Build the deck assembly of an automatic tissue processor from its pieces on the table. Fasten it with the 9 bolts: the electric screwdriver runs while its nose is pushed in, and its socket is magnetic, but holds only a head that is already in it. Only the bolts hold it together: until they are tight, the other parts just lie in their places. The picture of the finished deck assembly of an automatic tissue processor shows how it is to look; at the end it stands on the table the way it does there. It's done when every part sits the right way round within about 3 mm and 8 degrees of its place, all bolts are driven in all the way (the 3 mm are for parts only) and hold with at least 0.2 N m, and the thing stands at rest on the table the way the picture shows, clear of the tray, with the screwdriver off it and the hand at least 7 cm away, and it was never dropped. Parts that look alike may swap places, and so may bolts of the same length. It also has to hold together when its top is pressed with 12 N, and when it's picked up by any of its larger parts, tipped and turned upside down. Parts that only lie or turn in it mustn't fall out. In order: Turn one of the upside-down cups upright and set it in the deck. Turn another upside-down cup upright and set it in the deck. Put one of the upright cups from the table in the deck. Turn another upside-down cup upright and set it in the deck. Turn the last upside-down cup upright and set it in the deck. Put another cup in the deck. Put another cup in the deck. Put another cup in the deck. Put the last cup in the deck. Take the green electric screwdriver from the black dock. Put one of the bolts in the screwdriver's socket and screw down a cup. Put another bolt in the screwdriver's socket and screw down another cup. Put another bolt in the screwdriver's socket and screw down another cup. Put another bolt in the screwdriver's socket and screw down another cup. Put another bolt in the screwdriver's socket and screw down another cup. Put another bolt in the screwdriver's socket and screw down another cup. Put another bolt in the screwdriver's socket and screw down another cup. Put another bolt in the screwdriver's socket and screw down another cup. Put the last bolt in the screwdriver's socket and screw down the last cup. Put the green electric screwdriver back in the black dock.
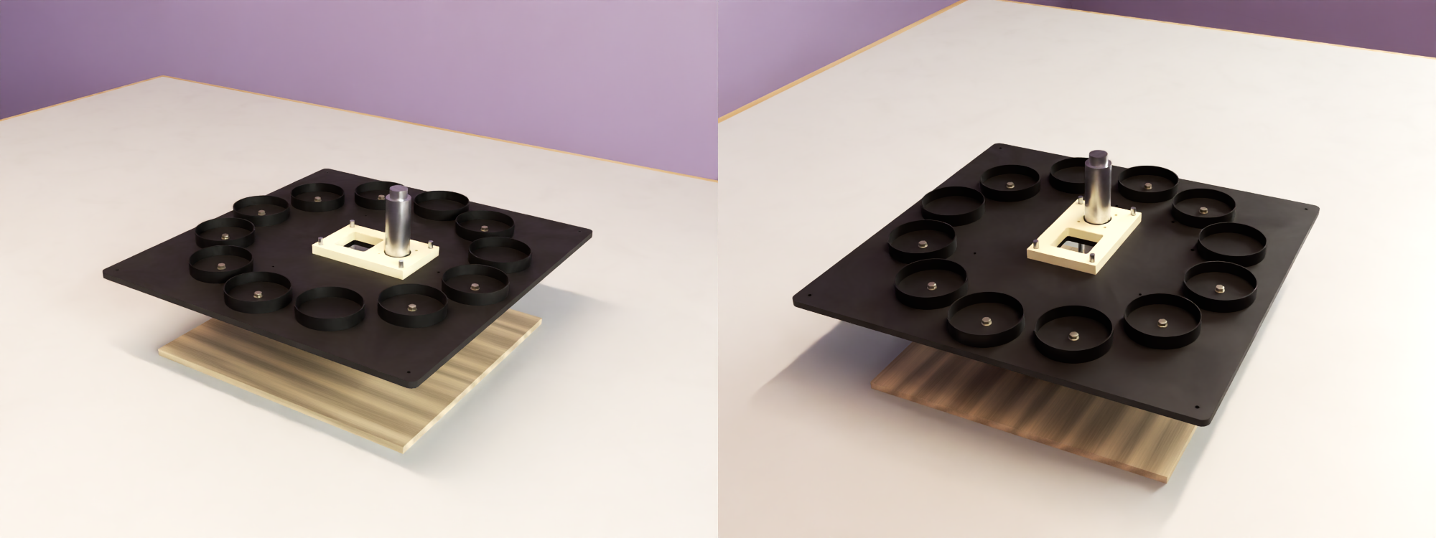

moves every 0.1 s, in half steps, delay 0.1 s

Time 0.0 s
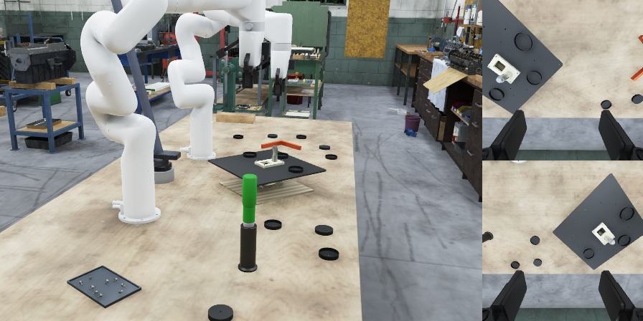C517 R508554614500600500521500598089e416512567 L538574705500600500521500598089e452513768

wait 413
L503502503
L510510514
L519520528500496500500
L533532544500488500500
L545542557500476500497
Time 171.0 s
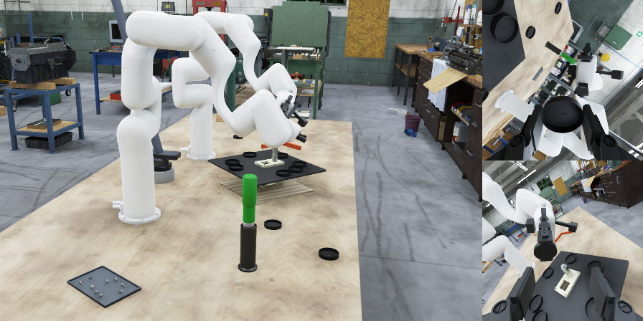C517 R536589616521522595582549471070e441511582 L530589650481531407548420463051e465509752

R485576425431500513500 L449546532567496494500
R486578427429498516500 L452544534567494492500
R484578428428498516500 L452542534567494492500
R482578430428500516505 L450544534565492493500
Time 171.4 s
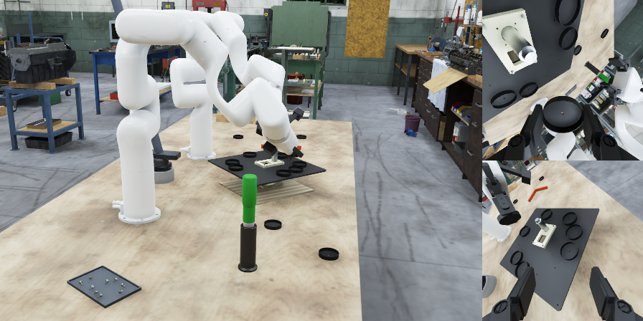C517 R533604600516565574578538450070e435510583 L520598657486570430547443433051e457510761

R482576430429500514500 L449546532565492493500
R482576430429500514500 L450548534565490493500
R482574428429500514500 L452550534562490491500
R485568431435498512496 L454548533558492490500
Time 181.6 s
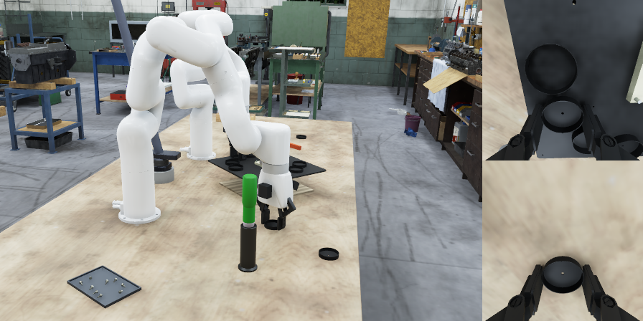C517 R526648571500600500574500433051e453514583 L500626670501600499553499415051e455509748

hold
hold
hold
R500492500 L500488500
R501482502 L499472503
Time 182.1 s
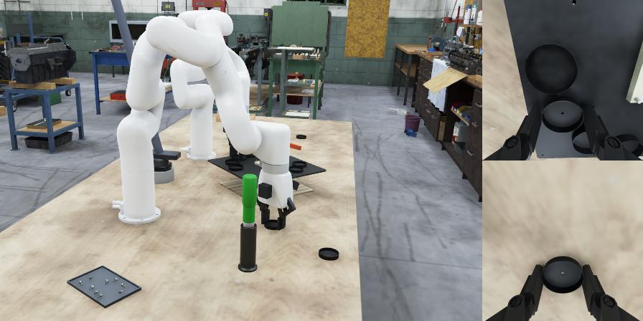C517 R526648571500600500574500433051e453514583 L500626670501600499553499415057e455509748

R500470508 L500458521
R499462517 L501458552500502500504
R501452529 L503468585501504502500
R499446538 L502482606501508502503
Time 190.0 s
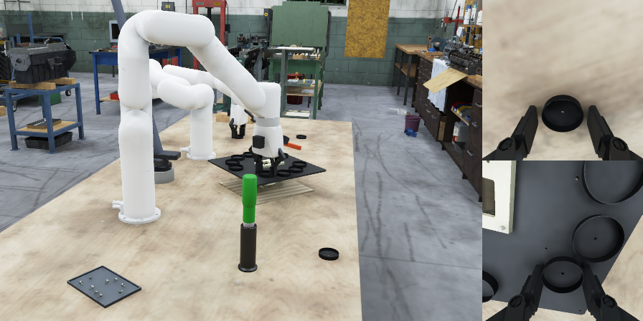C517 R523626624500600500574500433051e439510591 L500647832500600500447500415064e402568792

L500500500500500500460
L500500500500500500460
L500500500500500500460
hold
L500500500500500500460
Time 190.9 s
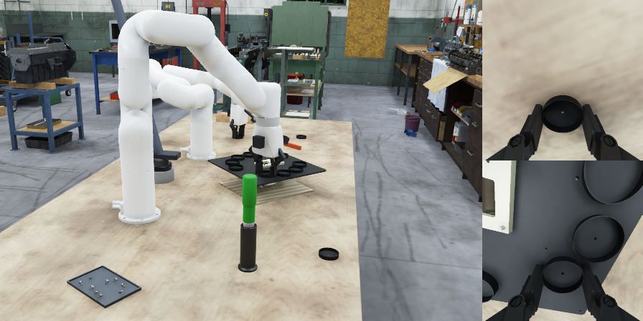C517 R523626624500600500574500433051e439511591 L500647832500600500447500415051e402568792

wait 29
R500502500500500500515
R500502500500500500506
hold
hold
R500496500 L500498500
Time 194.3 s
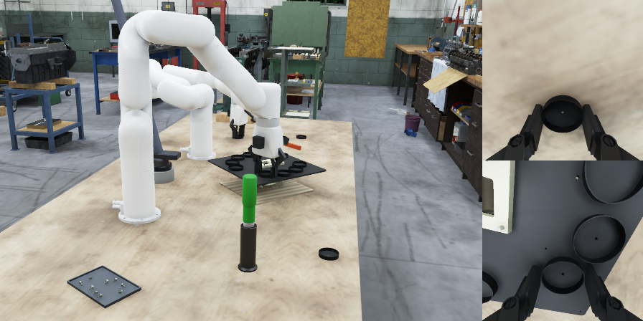C517 R523627624500600500574500433058e439511591 L500647832500600500447500415051e402568792

R500484500 L501486497
R503470497 L502472493
R511464476 L507458469e495488489
R519466446 L512448438
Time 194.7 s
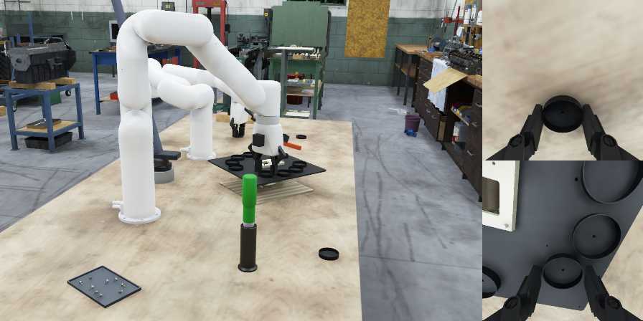C517 R523624624500600500574500433057e437510591 L500645831500600500447500415051e402567792

R531480417500502500506 L517444413e492484480
R539494402500500500505 L517444405
R540510391 L517450399498498501500e493488485
R537516388498500501506 L515450395
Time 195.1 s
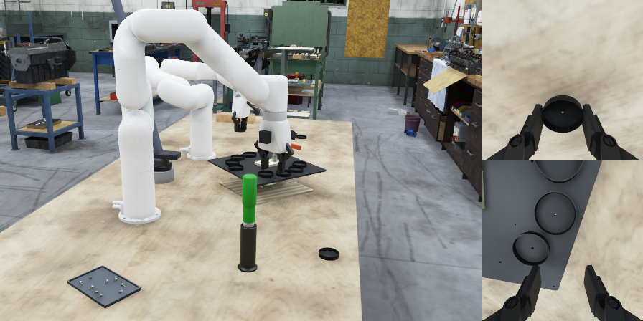C517 R529620607500600500574500433062e437510588 L503633813501600500447501415051e400563786

R538516392 L519456393498498501500e504490501
R540518391500500500505 L523458392
R540520393 L524466390498498501500e520488523
R541518395 L523470392
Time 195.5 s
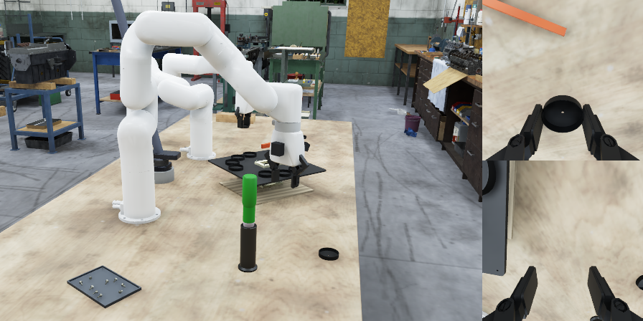C517 R536623587500600500574500433068e443511586 L506624794501600500448501414051e400562786

R541518395 L519476387498498501500e533482534
R542520393499502498504 L521480385
R541520395e553524483 L521486385
R545520394 L523486386498498501500
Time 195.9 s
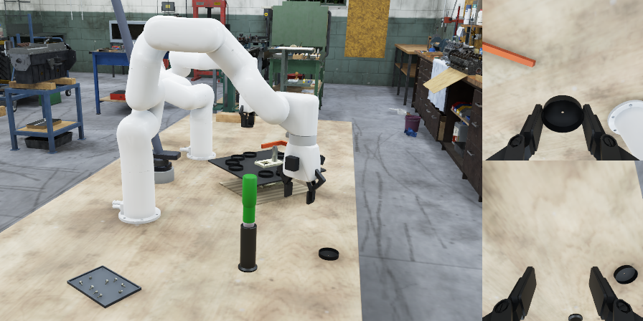C517 R546627563500600500574500433071e456516581 L511619769500600501450501413051e409555794

R541518395 L519492387e577450539
R539518389 L521496385
R533520398 L519500385496498499500
R532524413 L521498387e604428505
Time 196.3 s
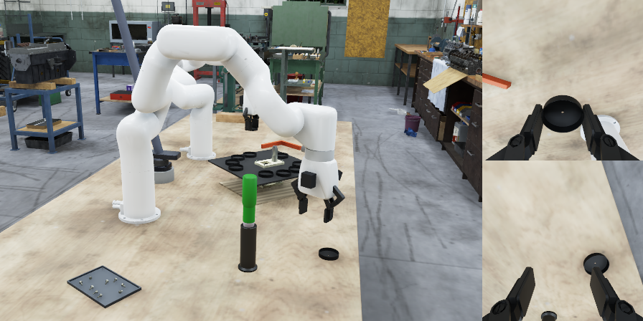C517 R554631540500600500574500433071e467523575 L515617746500600501451501413051e427542800

R527528433 L521498385497498499500
R521528452 L521498385
R511530476 L520496381497498499500e606426450
R504528492498500501500 L521496378
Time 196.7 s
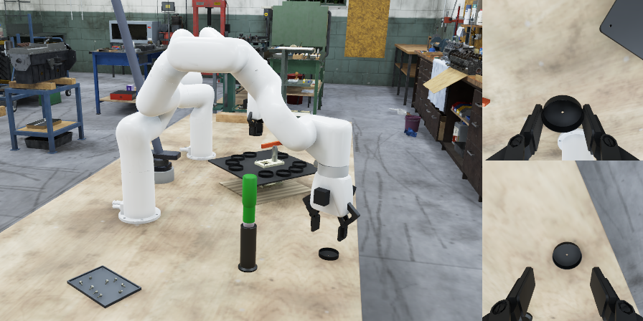C517 R558636528500600500574500433071e473528571 L518617726499600501452501412051e444530797

R503514501 L520498383
L518500383
L519502392497498499500e559458406
L519504400
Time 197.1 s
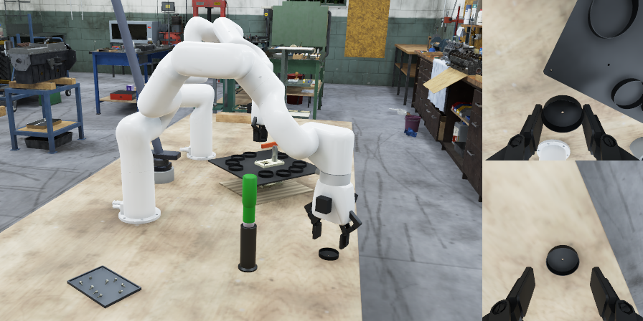C517 R559639527500600500574500433071e475530570 L522617702499600501453500412051e462516780

L519510419
L515518441
L511524467
L505524484
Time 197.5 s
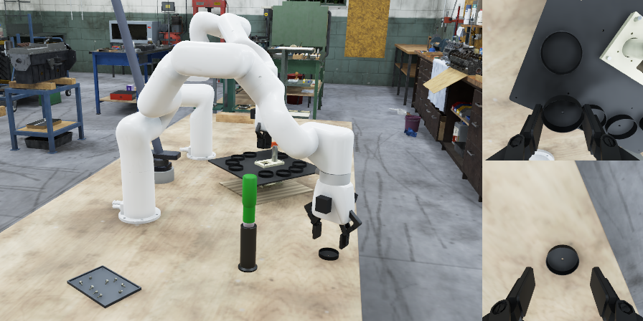C517 R559639527500600500574500433071e474530570 L525619686499600501454500411051e469511761

L503516497
hold
hold
hold
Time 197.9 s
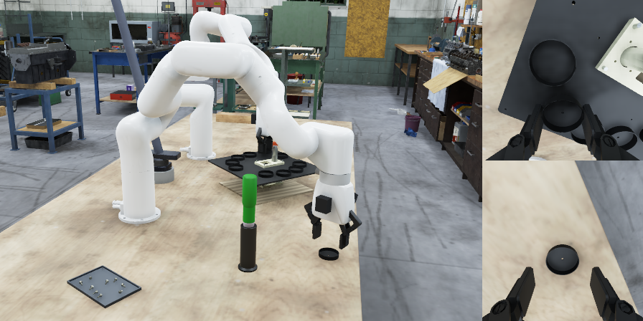C517 R559639527500600500574500433071e474530570 L525623684500600500454500411051e469510757

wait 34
R500500500500500500503
R500506500500500500503 L500502500
R500514500500500500495 L500504500
R500522500 L500510500
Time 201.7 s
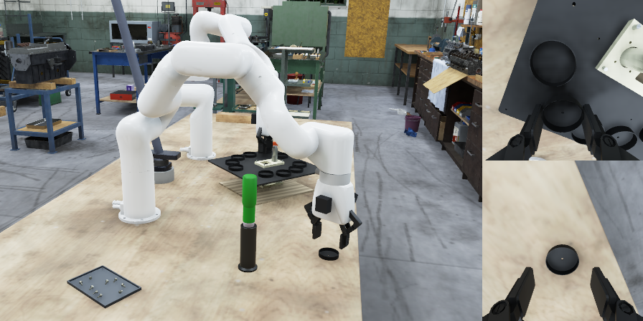C517 R559640527500600500574500433074e475531570 L525623684500600500454500411051e469510757

R500524500500500500490 L501512497
R500526500 L501512497
R498524501 L500510500
R499520503 L500508500
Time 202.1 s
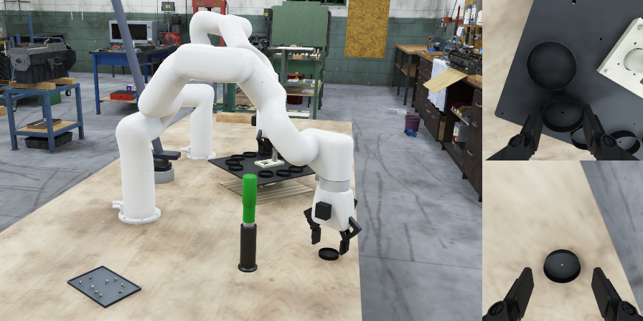C517 R559645527500600500574500433074e477533569 L526625683500600500454500411051e469510754

R500514500 L500506500
L502502499
R500502500
R500500500500500500460
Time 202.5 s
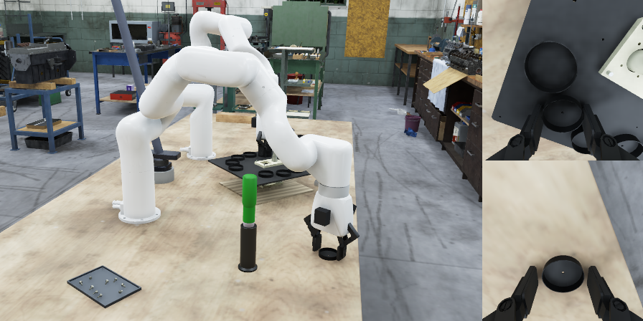C517 R559647527500600500574500433064e477533569 L526626683500600500454500411051e469510754

R500500500500500500460
R500500500500500500460
R500500500500500500490
R500500500500500500490
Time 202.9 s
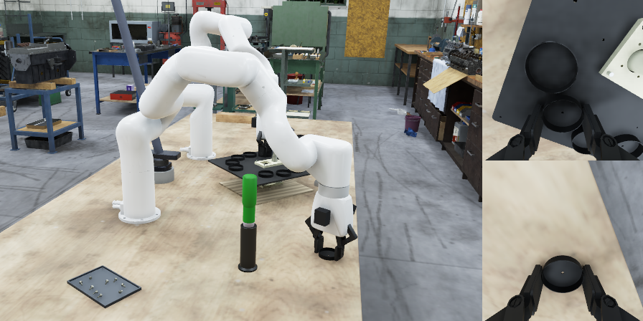C517 R559647527500600500574500433051e477533569 L526626683500600500454500411051e469510754

R500500500500500500490
hold
hold
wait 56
L500500500500500500515
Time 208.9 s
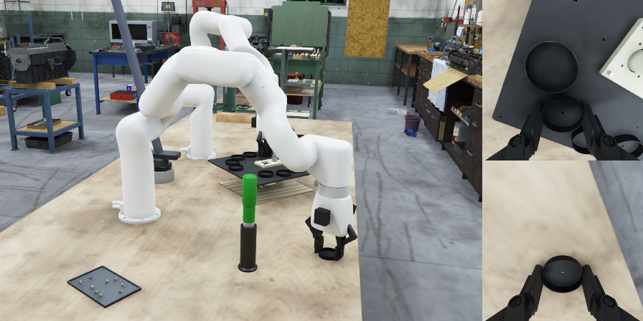C517 R559648527500600500574500433051e477533569 L526626683500600500454500411051e469510754

L500500500500500500506
hold
hold
R501496502 L500496500
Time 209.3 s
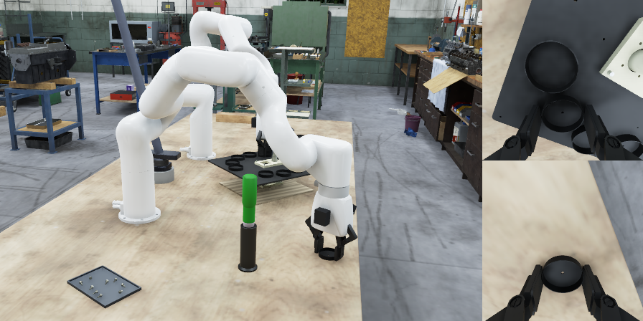C517 R559648527500600500574500433051e477533569 L525626683500600500454500411057e469510754

R499488503 L500482500
R498476507 L504468507
R491468519 L514460531
R484464536500504500500 L523468560500502500504e494512569
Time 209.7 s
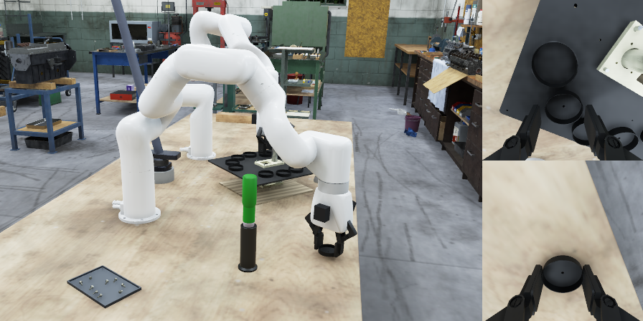C517 R558644528500600500574500433051e476532569 L526622685500600500454500411057e469510757

R478462551500506500500 L532484584501504502500
R472460557500510500500 L537498598501508502500
R468458566500514500500 L536508610500512500500e479518561
R464458572500518500500 L535512613500514500500
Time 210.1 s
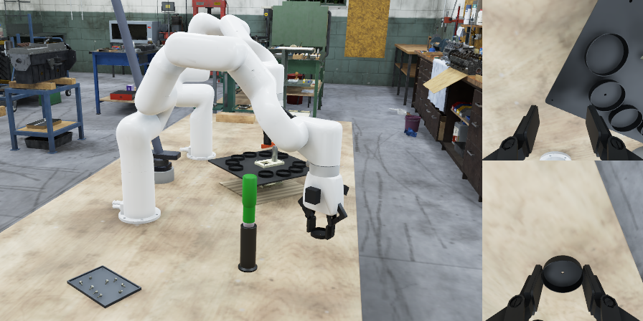C517 R553635541501600499569499428051e467523576 L534619705500600499449499414061e465514774

R463460570501520502500 L536512608502516499500
R461462569503524501500 L540510609502518499500e480516536
R463462570503524501500 L540510607502520499505
R461466571501526502500 L538510608500520500503
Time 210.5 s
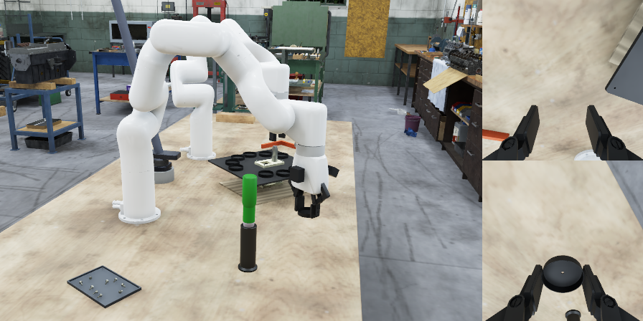C517 R545627555500600500557500418051e455516581 L541622727500600499438500421061e461518782

R464466574500526500500 L538510610500520500500e488512523
R463470576500526500500 L541512611500518500505
R461476577501524502500 L540512607502518499500e503510516
R461478577501524502500 L539510605502518499504
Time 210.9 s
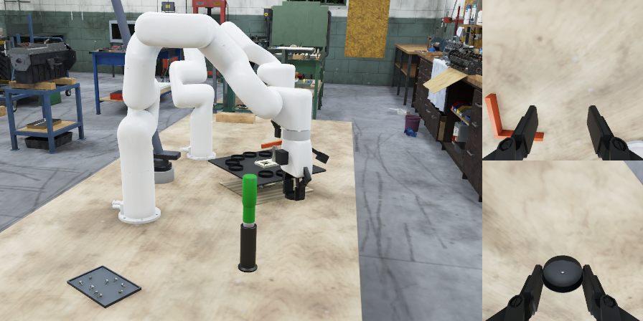C517 R537621570500600500540500409051e444511584 L549624750500600499428499431065e459520786

R463482576500524500500 L538508603502520499500
R463486576500526500500 L539508605502520499500e510514520
R464490578501526502500 L537510606502518499500
R462490579501526502500 L538512610500518500503
